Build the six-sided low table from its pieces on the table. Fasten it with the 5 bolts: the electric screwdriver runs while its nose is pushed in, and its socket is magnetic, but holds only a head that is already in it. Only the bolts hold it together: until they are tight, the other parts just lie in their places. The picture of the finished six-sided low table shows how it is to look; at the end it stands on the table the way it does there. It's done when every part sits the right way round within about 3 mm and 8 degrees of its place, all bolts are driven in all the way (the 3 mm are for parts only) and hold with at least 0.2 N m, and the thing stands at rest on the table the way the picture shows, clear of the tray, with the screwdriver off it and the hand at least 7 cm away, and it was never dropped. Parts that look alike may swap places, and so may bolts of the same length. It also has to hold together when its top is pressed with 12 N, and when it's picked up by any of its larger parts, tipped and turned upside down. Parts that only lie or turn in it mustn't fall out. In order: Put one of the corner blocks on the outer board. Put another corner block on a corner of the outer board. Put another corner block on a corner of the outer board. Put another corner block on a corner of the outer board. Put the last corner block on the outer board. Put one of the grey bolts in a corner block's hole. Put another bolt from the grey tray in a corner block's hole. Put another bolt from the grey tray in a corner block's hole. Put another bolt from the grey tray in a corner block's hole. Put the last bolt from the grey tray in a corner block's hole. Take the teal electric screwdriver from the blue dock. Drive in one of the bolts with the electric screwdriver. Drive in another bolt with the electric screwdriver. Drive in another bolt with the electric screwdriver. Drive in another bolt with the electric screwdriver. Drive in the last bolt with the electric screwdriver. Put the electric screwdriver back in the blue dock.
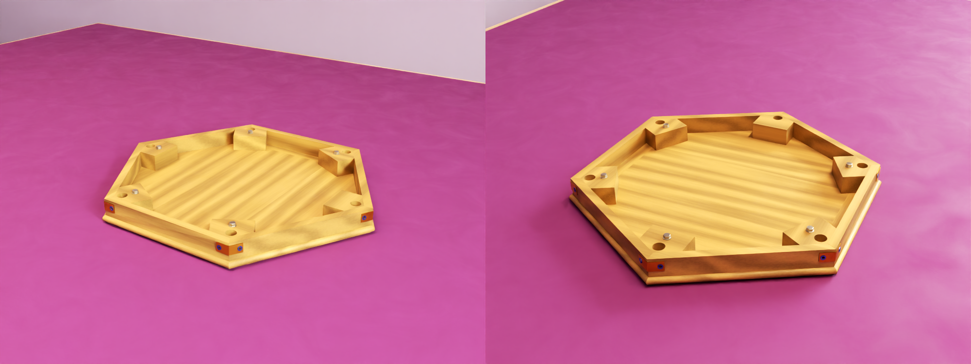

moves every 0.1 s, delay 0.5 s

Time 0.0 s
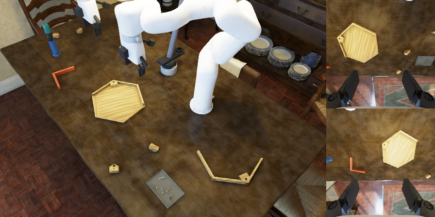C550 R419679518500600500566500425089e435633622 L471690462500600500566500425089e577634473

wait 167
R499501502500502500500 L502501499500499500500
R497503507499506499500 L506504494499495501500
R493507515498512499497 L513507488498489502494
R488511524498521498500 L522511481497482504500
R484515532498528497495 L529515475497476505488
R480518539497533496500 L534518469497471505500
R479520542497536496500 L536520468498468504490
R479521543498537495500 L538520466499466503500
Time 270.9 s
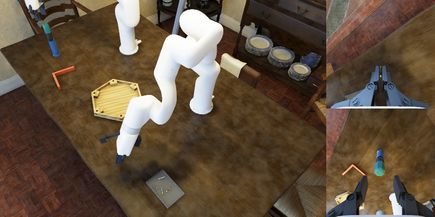C550 R326703591499600500520500598056e432631603 L454747387467588465485532594006e532636462

L493494555497523491500
L498496554496522492500
L500495554496521493500
L502497555495521493500
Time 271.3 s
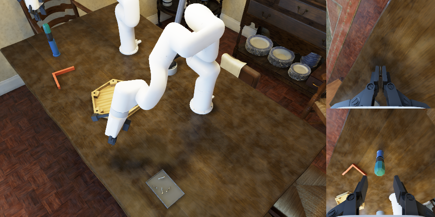C550 R326703591499600500520500598056e432631603 L445743411474594477528530591006e536633470

L503497553494520493500
L505498554494520493500
L507499554493520494500
L510500553493520494500
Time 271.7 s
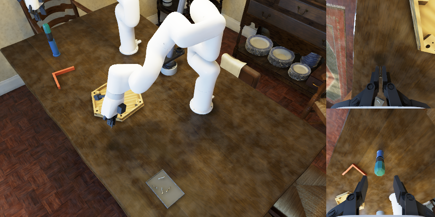C550 R326703591499600500520500598056e432631603 L442740434479596480560529574006e541631476

L512502553492520493500
L514503551492519493500
L516506554492519492500
L517506552492519492500
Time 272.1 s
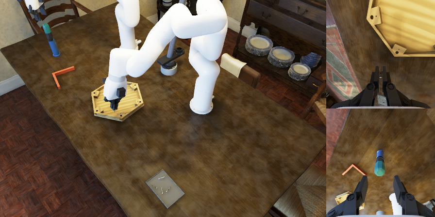C550 R326703591499600500520500598056e432631603 L444739457482596477582527550006e546630481

L518508551493519492500
L519511550493520491500
L519514551493522489500
L515516543494521490500
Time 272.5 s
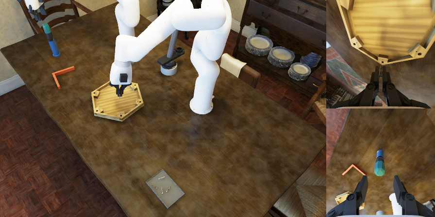C550 R326703591499600500520500598056e432631603 L449740479484594471595523521006e549630485

L511520537496520491500
L506521522498513495500
L502519509
L501513501
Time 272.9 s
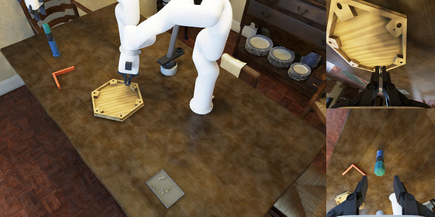C550 R326703591499600500520500598056e432631603 L456743499486593466599513495006e548630486

L500506500
hold
L500500499500500499500
hold
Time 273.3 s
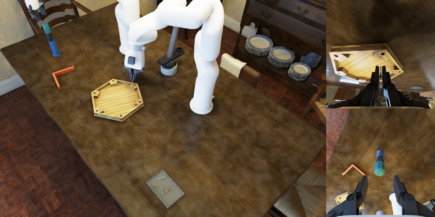C550 R326703591499600500520500598056e432631603 L460752514487592463595500467006e536632487

L500500500500500500500
hold
hold
hold
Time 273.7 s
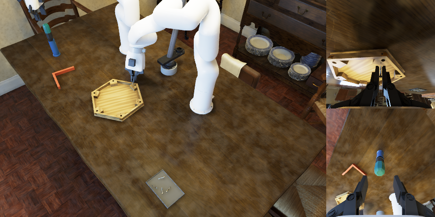C550 R326703591499600500520500598056e432631603 L461755514487592464595500467006e535633486

hold
hold
hold
hold
hold
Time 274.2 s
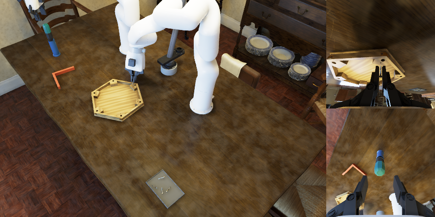C550 R326703591499600500520500598056e432631603 L461755514488592464594500467006e535633486

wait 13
L500501500
L500503500
L500504500
L499504500
L499503501
L500503500
L500502501
L500502500
L500502500
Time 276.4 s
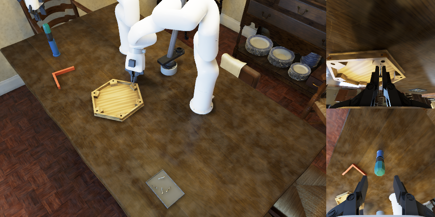C550 R326703591499600500520500598056e432631603 L460756514488592464594500467006e533633486

hold
L500502500
hold
hold
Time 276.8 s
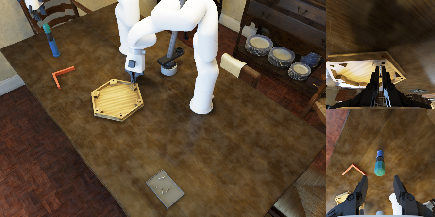C550 R326703591499600500520500598056e432631603 L460757514488592464595500467006e532633486

L500500500
L500501500
L500502500
hold
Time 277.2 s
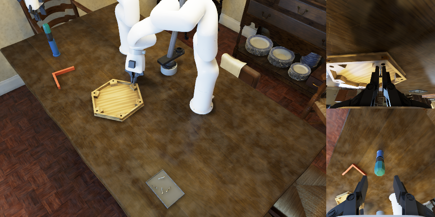C550 R326703591499600500520500598056e432631603 L460758514488592464594500467006e532633486

L500501500
L500501500
L500502500
hold
L500501500
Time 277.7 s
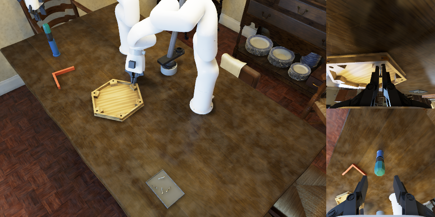C550 R326703591499600500520500598056e432631603 L460758514488592464595500467006e531634486

L500501500
L500502500
hold
hold
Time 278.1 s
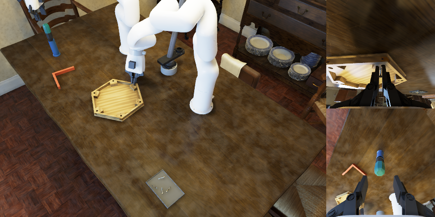C550 R326703591499600500520500598056e432631603 L460759514488592464595500467006e531634486

hold
hold
hold
hold
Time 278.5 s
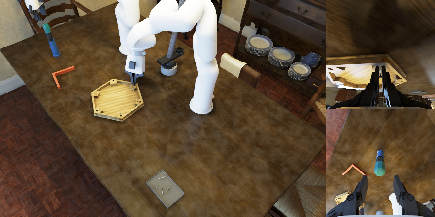C550 R326703591499600500520500598056e432631603 L460760514488592464594500467006e530634486

hold
hold
hold
hold
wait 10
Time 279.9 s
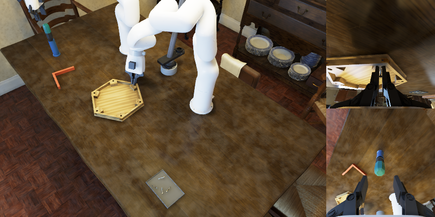C550 R326703591499600500520500598056e432631603 L460759514488592464594500467006e530634486

hold
hold
hold
L500500500500500500514
L500500500500500500507
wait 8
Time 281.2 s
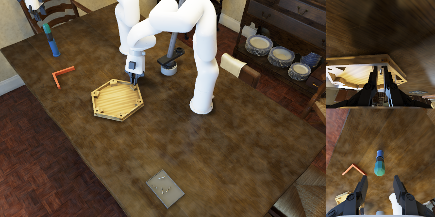C550 R326703591499600500520500598056e432631603 L460759514488592464595500467013e530634486

hold
hold
hold
hold
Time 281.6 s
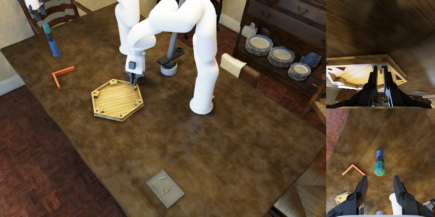C550 R326703591499600500520500598056e432631603 L460759514488592464594500467013e530634486

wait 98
L500495500
L500486500
L503479492502496500504
L508479478506490498500
L512483462510483496503
L515486452513479497500
L517491449514477498500
L516493446515476499500
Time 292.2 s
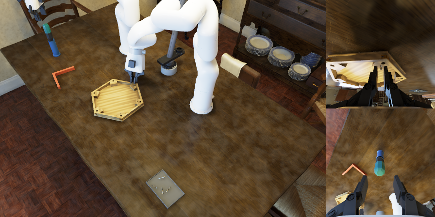C550 R326703591499600500520500598056e432631603 L461754514488593465595500469013e536632486

L516494447515476500504
L517494448515476502500
L516495450515476504505
L517498448515476505500
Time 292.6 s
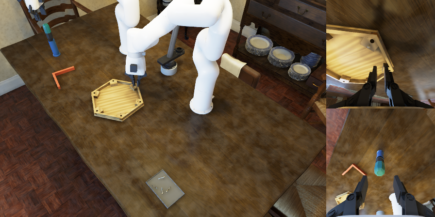C550 R326703591499600500520500598056e432631603 L467748496499598479600500496016e553630487

L517499448514477506500
L516500449514477508500
L515500448513477509504
L516502447513476510500
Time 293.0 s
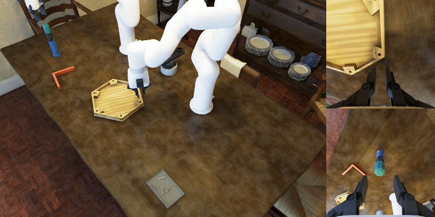C550 R326703591499600500520500598056e432631603 L474746474500600501595500530023e564631487

L514503448512477511500
L514505449511477512500
L515505446510476513504
L515506447509476513500
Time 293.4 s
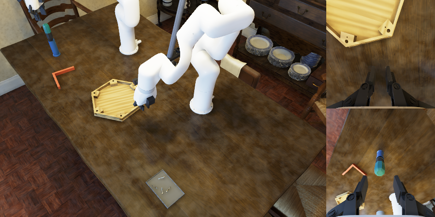C550 R326703591499600500520500598056e432631603 L480746455487598518582500557024e567631486

L515506446507476513500
L515507449506477513500
L515507449504476513500
L513508450503477513500
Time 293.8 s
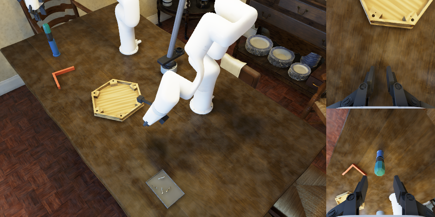C550 R326703591499600500520500598056e432631603 L487747430461588526555499584031e564631480

L514509448501477514505
L514509448500476514500
L515509448498476514500
L513508452497478513500
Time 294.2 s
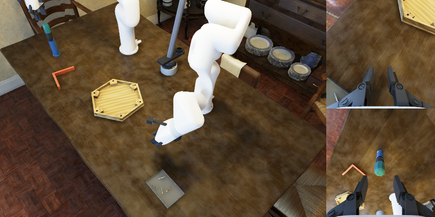C550 R326703591499600500520500598056e432631603 L493750411440578518527498596030e556630473

L510510464497483510496
L505513478498490507500
L501512493499496503500
L500506499500498501500
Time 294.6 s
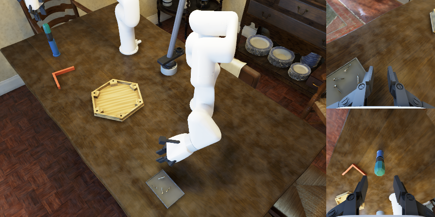C550 R326703591499600500520500598056e432631603 L500754386422562492489499599036e539635458

hold
hold
hold
hold
